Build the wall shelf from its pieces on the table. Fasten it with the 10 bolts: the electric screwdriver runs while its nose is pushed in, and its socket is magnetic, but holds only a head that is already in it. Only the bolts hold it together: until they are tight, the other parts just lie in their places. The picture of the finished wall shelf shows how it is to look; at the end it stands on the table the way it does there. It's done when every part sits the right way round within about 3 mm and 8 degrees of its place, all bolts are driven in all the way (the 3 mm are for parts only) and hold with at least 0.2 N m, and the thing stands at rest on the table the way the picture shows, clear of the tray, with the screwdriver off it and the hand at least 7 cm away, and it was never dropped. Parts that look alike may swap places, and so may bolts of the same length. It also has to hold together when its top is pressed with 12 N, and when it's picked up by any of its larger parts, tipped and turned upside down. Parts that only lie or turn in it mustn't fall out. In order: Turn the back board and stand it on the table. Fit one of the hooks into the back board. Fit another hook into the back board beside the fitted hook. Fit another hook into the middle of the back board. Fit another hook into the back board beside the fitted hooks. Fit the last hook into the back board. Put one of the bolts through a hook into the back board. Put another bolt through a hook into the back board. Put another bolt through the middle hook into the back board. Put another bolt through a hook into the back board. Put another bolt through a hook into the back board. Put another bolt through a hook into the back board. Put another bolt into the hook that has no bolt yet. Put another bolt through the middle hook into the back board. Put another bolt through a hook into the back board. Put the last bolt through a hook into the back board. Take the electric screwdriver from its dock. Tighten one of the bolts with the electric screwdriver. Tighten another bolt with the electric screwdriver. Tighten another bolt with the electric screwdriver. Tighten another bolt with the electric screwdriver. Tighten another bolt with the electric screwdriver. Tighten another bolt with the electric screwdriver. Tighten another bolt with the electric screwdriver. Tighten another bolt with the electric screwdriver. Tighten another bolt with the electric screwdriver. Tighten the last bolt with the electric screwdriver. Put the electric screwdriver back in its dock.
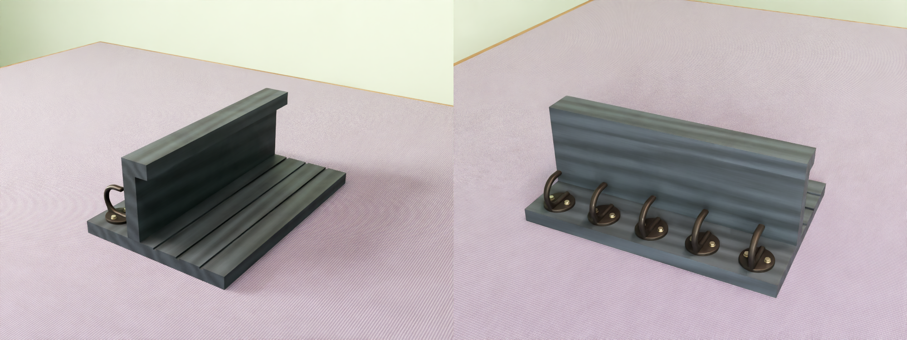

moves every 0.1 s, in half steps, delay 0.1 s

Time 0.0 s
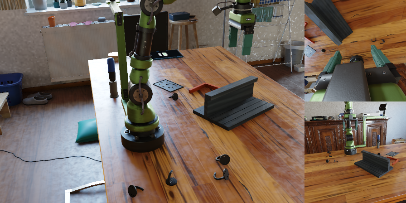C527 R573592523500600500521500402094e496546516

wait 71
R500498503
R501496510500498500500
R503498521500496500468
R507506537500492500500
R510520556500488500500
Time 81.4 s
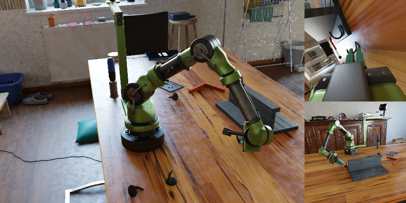C527 R578670500504562578494578438010e537576483

R498460510427508512500
R498462518423510511500
R499470523426512508500
R499484525435510506500
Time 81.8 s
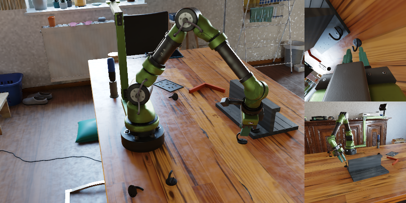C527 R578662503501594535484535408024e526559506

R499496523447508505500
R498508515464506503500
R498514510480504499500
R498510504492502500500
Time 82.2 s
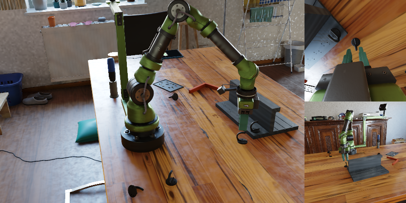C527 R577662507500600502479502402024e520555521

hold
hold
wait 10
R500502500
R499506499500498500500
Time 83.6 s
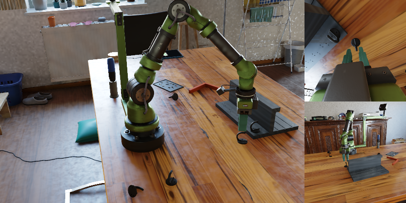C527 R577663507500600500478500402024e520555523

R496514496500496500500
R496522496500494500500
R497526497
R500526497500496500500
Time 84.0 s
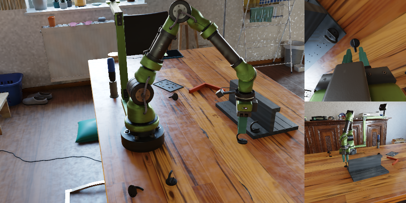C527 R577666506500600500481500402024e521556523

R501522499
R501512501
R501504501
hold
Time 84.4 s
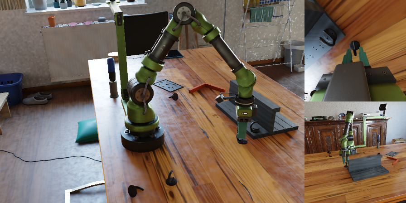C527 R577670506500600500483500402024e524557522

R500500500500500500476
hold
hold
hold
hold
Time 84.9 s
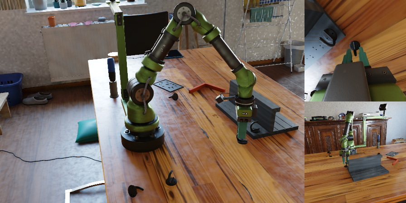C527 R577670506500600500483500402019e524557522

hold
hold
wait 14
R500496500
R500490500
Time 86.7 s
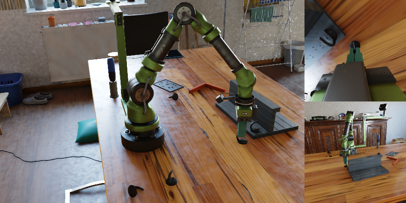C527 R577670506500600500483500402006e524557522

R496480504500498500500
R490468509500492500500
R488460522500484500500
R488458541501476501500
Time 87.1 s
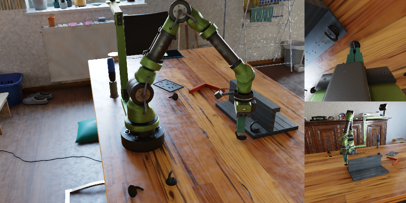C527 R575665508500600500487500401006e521555522

R500464562501470501500
R518474579500464500500
R535488582500464500500
R546502574500466500500
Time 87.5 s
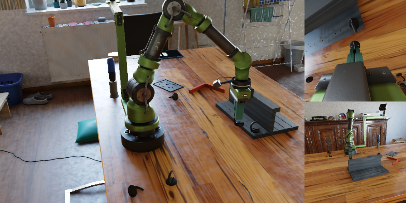C527 R577658522500600500510500400006e515553524

R547514557500472500500
R539524537501478499500
R527526521501486499500
R515522508
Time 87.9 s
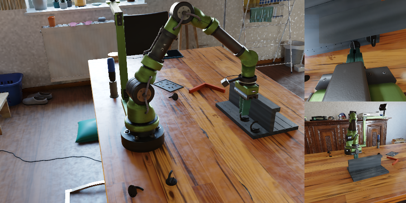C527 R586662532500600500529500404006e523558529

R507514502
hold
hold
R500500500
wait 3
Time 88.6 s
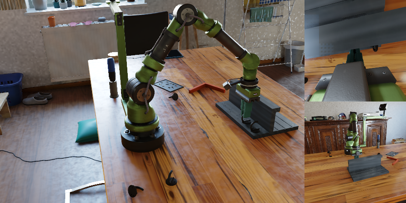C527 R587664533500600500530500405006e526560530

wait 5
R500502500
R501504499
R501506499
R501506501
R501504501
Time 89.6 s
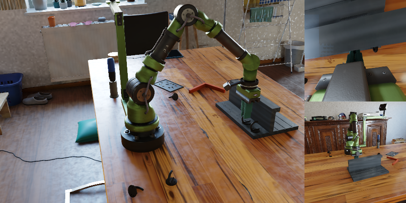C527 R588665533500600500530500405006e526560530

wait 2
R500502500
R500504500
R500506500
R500508500
R500510500
R500512500
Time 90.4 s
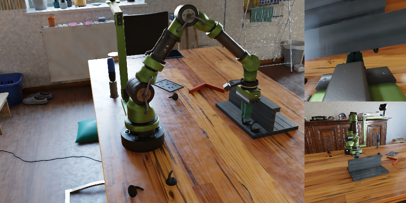C527 R588666533500600500530501405006e527560530

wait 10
R500508500
R500504500
R500502500500500500514
hold
hold
hold
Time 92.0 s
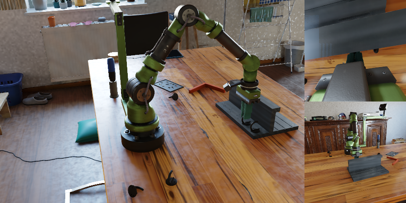C527 R588666533500600500530500405011e527560530

hold
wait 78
R500498500
R500494500
R499486501
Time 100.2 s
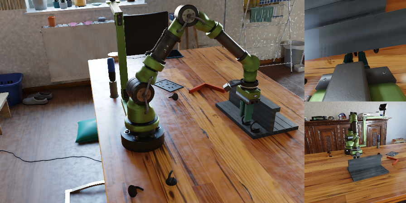C527 R588666533500600500530500405020e527560530

R496472504500498500500
R490458509500498500505
R478450523500494500500
R466448540501492501500
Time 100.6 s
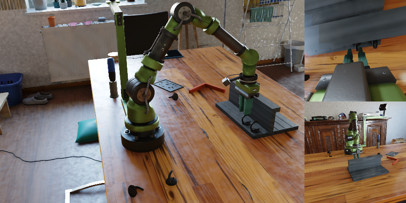C527 R586659534500600500531500405020e523558529

R449454557501488501500
R437462568501486501505
R429470576501484501497
R424476580500484503500
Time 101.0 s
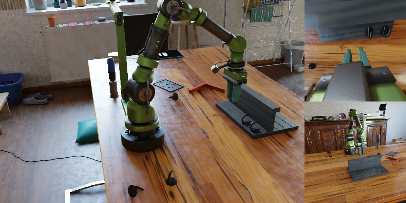C527 R575650547499600501540501408025e512552529

R423480579501486504500
R423480579503486503500
R423480579503484503500
R424482580501484501500
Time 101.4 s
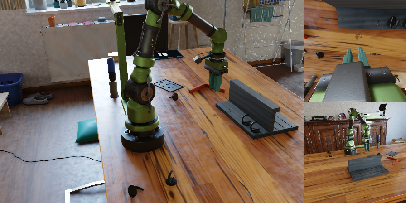C527 R558645564498600502550503413022e502549529

R426488579501486501500
R427490577504486502500
R427494577504484502500
R429498579503484503500
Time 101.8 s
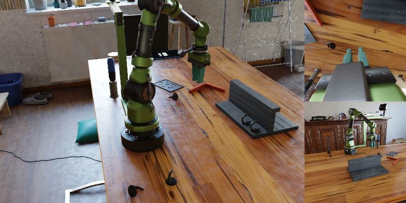C527 R543643580497600503559504419022e497548529

R430504578501486501500
R432510573501486501500
R438520565504486502500e497508535
R449530554504488502500
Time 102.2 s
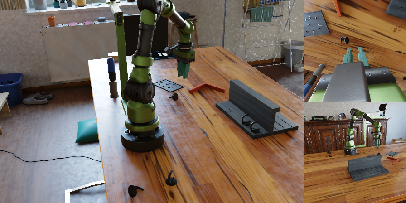C527 R528644596496600503568506426022e496549534

R467534538
R484530520500496500500
R491518508
hold
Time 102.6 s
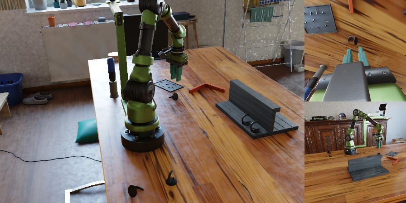C527 R522650603495600504571506430022e497551541

hold
R501500499
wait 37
R500502500
R500508500
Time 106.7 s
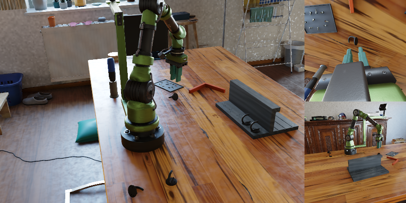C527 R521651603495600504571506430022e497551541

R499516501
R499528501500502500500
R496540501500504500500
R496550501500504500500
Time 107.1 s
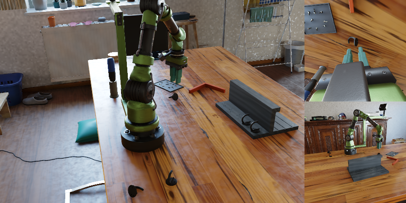C527 R521654604495600504571507430022e498552543

R497554503501504501500
R497550503501504501500
R497544503501504499500
R496534501
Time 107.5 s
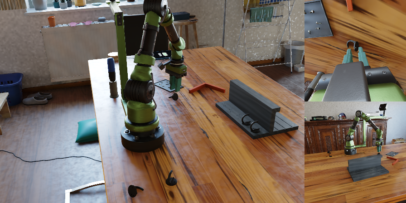C527 R521665604494600505568507427022e500555549

R497524500
R499512501
hold
hold
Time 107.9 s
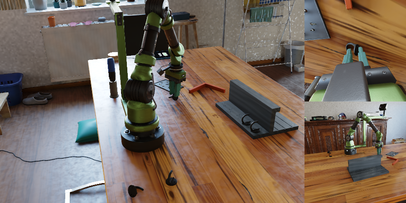C527 R520671604495600505568507427022e501557552

R500498500500500500478
hold
R500500500
hold
hold
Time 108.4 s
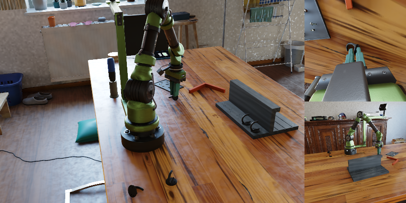C527 R520670604495600505568507427007e501557552

hold
hold
hold
hold
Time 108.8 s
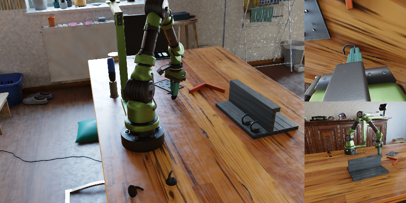C527 R520670604495600505568507427003e501557551

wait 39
R499500499
R500494500
R501484499497496500500
R505470493496486498500
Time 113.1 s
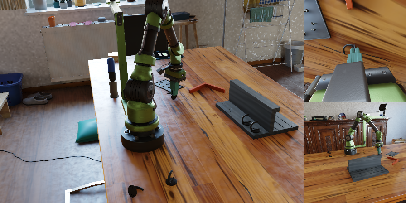C527 R520669604495600505568507427003e501557551

R512464484492472494500
R520464474486456491500
R530470465481444491500
R536478456478434493500
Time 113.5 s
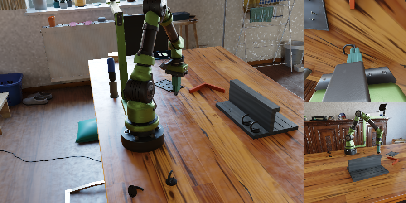C527 R523662600500600497584498446003e500554548

R540486452473430495500
R540492449470428497500
R541494447469428499500
R542496445469430501500
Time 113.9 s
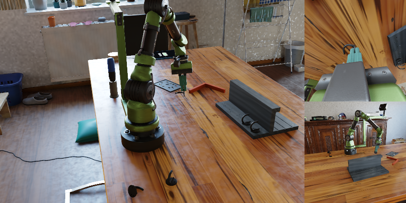C527 R532659590509597479599490496003e501554546

R542498445466430504500
R541500444464430508500
R539500445463432510500
R541502447461434511500
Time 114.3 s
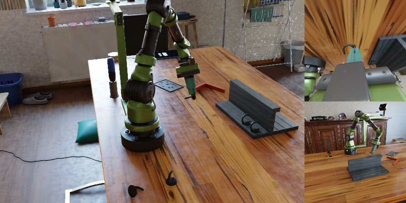C527 R540659578520591463588500547003e503555547

R542504448461436514500
R542504448458436517500
R542506448457438518500
R541508447455440519500
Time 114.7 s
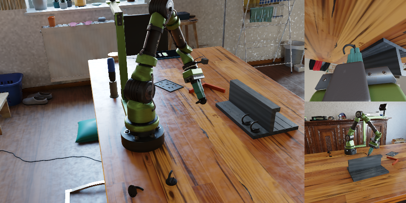C527 R549659567531580449556528578003e505556548

R539510445452442522500
R539512448452444525500e510518523
R538516449451448526500
R539520451449448527500
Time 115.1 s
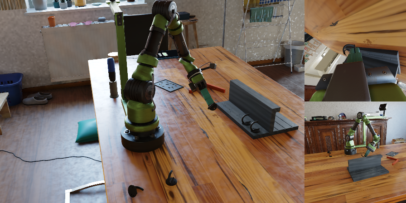C527 R558662555542567439514562577003e508559552

R535524452449452527500
R530530459454458523500
R523532468461468519500
R514532482472478514500
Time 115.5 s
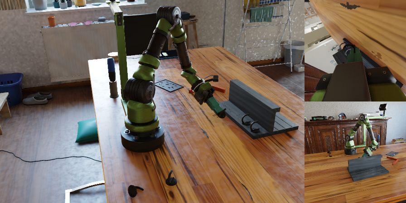C527 R565667546552552433478584549003e513566558

R507526493484488509500
R503520497
R500514500
hold
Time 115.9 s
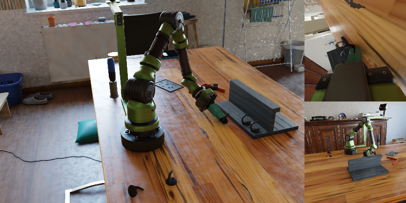C527 R567673544554548432470587538003e515572564

hold
hold
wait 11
R500500500500498500514
R500500500500498500507
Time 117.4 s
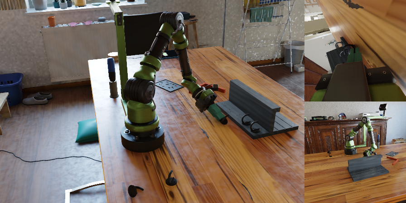C527 R567673544554549432470587538003e516572564

R500500500500500500500
hold
hold
hold
